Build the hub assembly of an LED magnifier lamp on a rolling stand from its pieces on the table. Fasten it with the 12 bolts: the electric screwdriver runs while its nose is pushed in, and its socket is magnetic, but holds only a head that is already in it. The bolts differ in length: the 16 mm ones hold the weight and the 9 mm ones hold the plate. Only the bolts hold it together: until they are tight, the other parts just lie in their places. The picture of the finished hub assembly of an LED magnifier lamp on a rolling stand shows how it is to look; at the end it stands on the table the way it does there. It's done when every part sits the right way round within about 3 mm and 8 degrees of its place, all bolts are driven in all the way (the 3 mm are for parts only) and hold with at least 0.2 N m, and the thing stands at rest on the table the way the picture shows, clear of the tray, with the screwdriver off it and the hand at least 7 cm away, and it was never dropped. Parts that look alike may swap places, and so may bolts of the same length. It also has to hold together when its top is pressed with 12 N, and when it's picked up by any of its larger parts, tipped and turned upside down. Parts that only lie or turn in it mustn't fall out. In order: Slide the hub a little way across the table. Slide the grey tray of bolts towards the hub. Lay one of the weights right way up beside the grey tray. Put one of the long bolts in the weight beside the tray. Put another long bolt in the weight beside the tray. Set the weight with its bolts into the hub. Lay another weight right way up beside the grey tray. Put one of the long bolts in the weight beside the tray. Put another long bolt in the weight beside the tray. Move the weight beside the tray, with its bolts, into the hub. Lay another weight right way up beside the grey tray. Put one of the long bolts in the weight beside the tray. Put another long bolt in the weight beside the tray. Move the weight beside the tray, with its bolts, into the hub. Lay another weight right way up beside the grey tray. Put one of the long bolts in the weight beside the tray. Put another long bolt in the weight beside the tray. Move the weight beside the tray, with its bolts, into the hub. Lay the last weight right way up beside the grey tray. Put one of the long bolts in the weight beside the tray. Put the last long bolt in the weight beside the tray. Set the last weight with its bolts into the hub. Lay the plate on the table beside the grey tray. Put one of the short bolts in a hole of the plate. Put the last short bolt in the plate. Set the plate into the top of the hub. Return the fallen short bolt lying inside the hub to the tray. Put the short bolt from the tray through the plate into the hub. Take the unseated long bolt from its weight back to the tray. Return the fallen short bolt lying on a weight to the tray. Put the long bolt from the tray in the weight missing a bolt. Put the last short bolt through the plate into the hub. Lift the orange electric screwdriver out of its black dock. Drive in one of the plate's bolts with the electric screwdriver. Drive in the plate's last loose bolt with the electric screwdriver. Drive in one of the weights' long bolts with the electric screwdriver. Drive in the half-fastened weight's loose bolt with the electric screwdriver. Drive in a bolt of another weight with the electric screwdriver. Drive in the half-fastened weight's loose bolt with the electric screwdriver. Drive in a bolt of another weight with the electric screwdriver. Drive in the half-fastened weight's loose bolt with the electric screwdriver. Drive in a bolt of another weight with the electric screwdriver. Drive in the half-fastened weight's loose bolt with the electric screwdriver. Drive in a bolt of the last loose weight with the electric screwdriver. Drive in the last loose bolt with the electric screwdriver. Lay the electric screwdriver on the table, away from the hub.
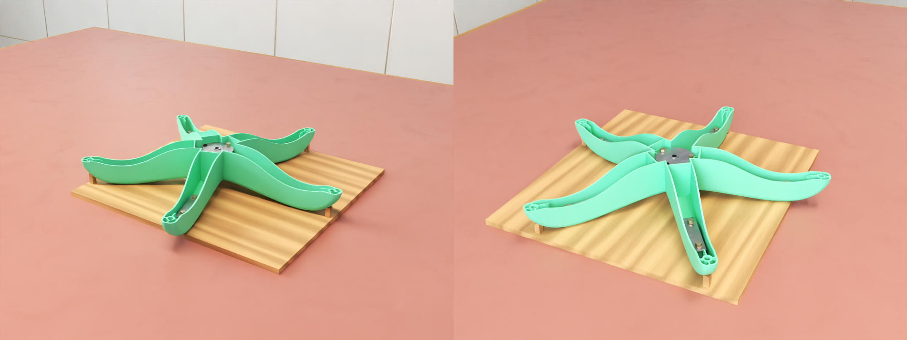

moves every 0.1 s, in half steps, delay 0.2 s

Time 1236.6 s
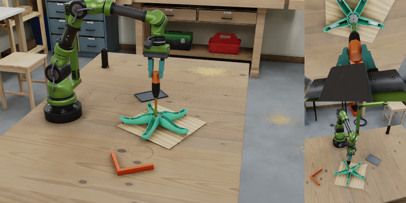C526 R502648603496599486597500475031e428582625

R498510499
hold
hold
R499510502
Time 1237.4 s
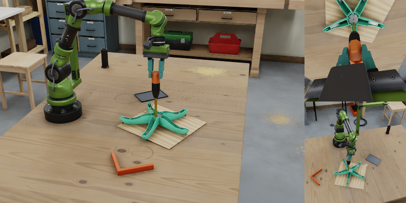C526 R502648603496599485597500475031e428581625

hold
R500510500
hold
R500512500
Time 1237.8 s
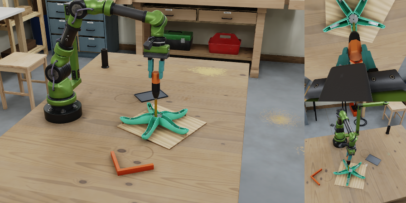C526 R502648603496599486597500475031e428582625

hold
hold
R497514501
hold
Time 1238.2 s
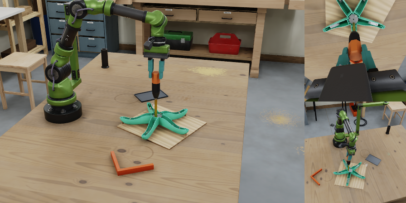C526 R502648603496599486597500476031e428582625

R500514500
hold
hold
R500510500
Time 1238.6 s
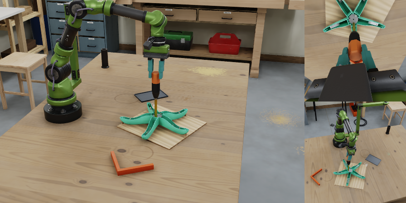C526 R502648603496599486597500475031e428582625

R500504500
R499496502
R499496502
R494500501499500497500
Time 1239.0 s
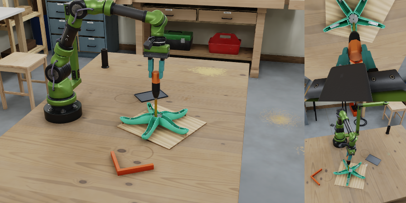C526 R502647603496599486597500475031e428582625

R485500504499500490500
R474500507497500483500
R464502510494500479500
R459504511494500477500
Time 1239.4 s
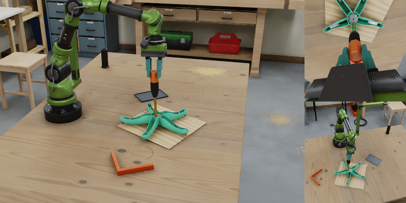C526 R499647603501599484597495475031e425580626

R458506513493500474500
R459510511492500476500
R460512509494500477500
R462512510494500477500
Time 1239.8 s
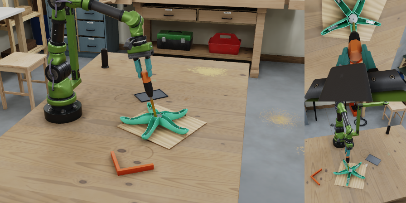C526 R491648606521596479594475476031e407575632

R464514510493500478500
R471512507495498482500
R483506503498500489500
R493500503
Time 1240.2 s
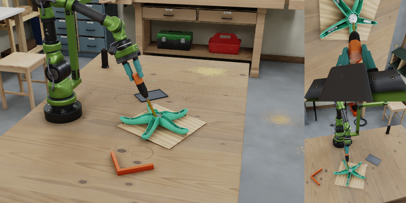C526 R482651608538589475587457478031e390574639

R494492501
R494490501
R499492502
R500496500
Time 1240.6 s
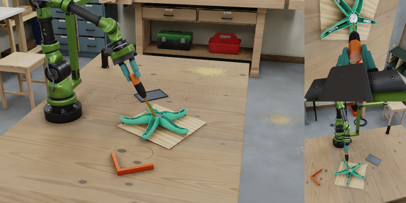C526 R480651608540588474586454478031e386575641

hold
hold
Re497500491
hold
hold
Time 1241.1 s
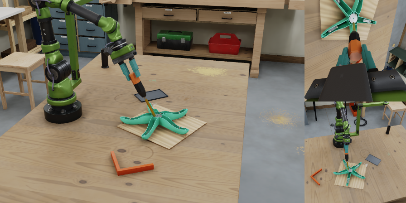C526 R480650608540588474586454478031e385575641

hold
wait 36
R500486500
R502464501
R516454508501500506500
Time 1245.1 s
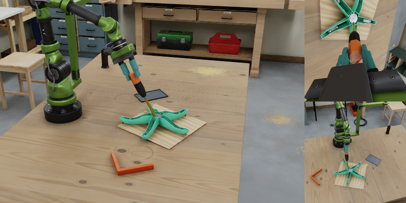C526 R480650608540588474586454478031e385575639

R545464523503500517500
R564480531506500523500
R559490527507500522500
R540494519504500515500
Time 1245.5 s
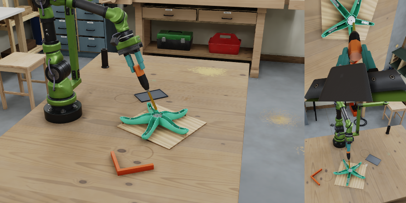C526 R487642612532592476590463477031e390574638

R519496511
hold
hold
hold
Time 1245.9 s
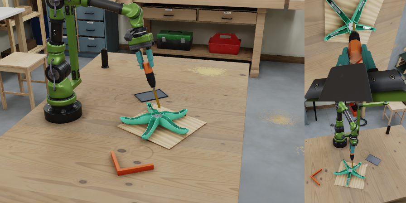C526 R494642615523595479593472476031e404574635

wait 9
R499500497
R499510487
R499520480500498500500
R501520488
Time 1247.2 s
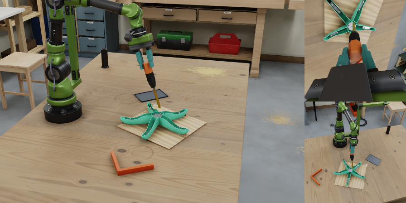C526 R494642615523595479593472476031e404574635

R502516497
R503512499
R503508499
hold
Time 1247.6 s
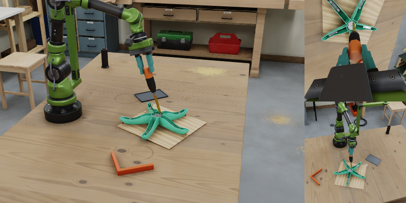C526 R494646612523595479593472477031e405574634

R503500499
R504500498
R507498497501500503500
R518496495503502509500
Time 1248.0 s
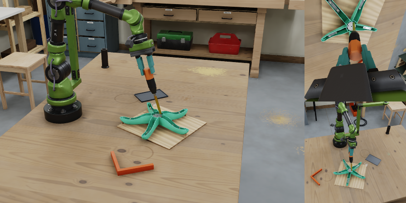C526 R495647612523595479593472477031e406575634

R530494491505502518500
R536494490506500521500
R536494490506498521500
R536494490504500519500
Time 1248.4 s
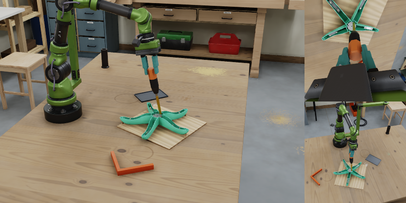C526 R500646611511598483596485475031e418577630

R534496492505500518500
R529498493504500515500
R521498494502500511500
R504498498502500501500
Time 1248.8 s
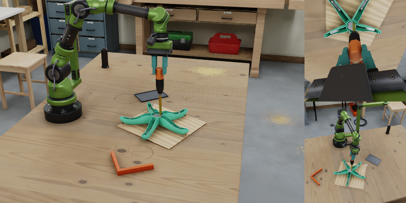C526 R507646609497599486597499475031e430582627

R492500502499500494500
R492500502
hold
hold
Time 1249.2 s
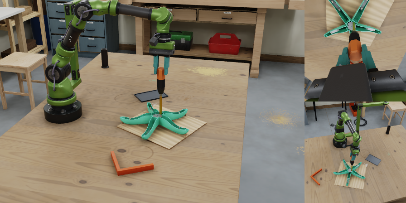C526 R507646609496599486597500475031e432583627

R500500500
hold
hold
hold
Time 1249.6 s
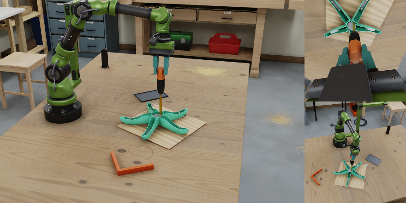C526 R507646609496599487597500475031e432583627

hold
R500502500
R500504500
R500508500
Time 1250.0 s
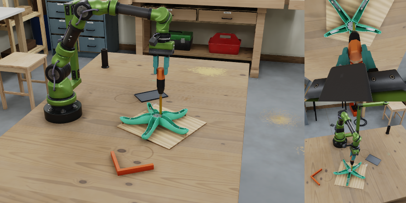C526 R507646609496599486597500475031e432583627

R500512500
hold
R500510500
hold
R500510500
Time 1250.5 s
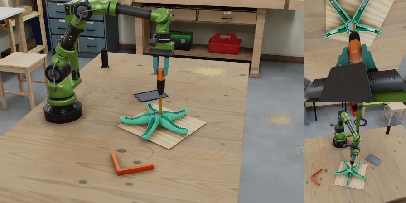C526 R507647609496599486597500475031e432583627

hold
hold
hold
hold
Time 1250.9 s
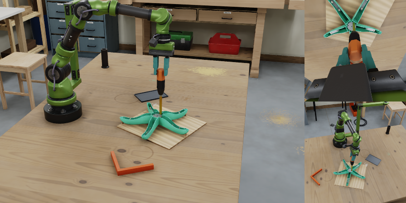C526 R507647609496599486597500475031e432583627

hold
R500510500
hold
hold
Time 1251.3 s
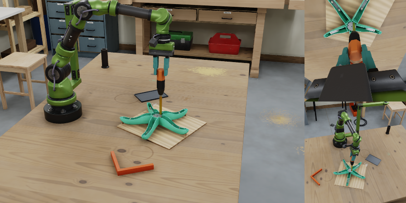C526 R507647609496599486597500475031e432583627

hold
hold
hold
R498510499
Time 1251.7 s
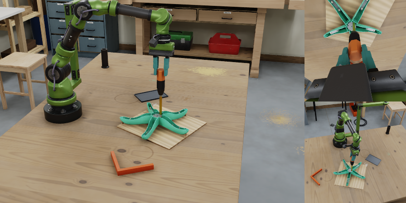C526 R507647609496599486597500475031e432583627

hold
hold
R500510500
hold
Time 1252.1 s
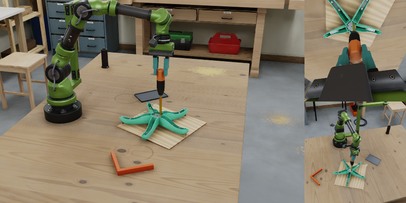C526 R507648609496599486597500475031e432583627

hold
hold
hold
R500510500
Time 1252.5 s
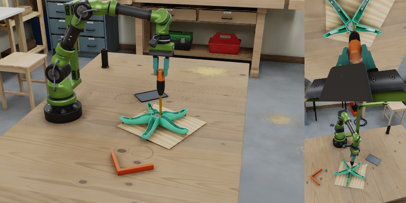C526 R507648609496599486597500475031e432583627

hold
hold
hold
hold
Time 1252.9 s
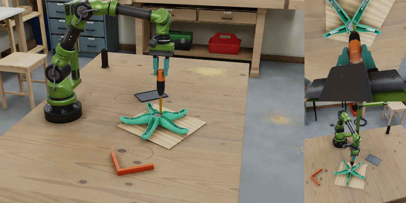C526 R507648609496599486597500475031e432583627

R500510500
hold
hold
R498510499
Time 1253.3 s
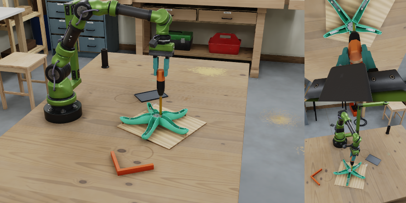C526 R507648609496599486597500475031e432583627

R498512499
hold
R500514500500500500500
hold
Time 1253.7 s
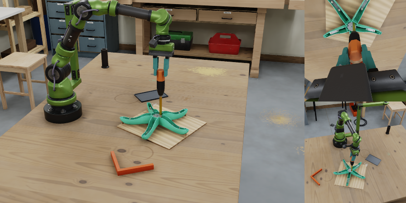C526 R507648609496599486597500475031e432583627

hold
hold
hold
R500512500
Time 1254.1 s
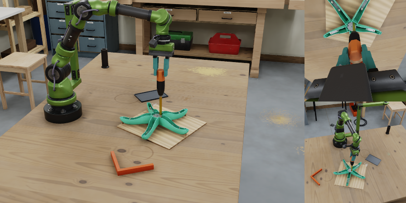C526 R507648609496599486597500476031e432583627

R500506500
R500498500
R500496500
R497498501
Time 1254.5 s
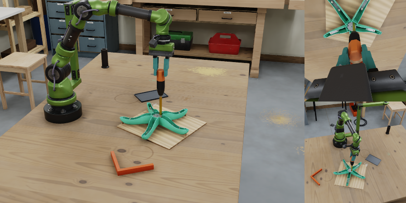C526 R507648609496599486597500475031e432583627

R489500502497500493500
R477500506496500485500
R466502508494500479500
R460504509494500477500
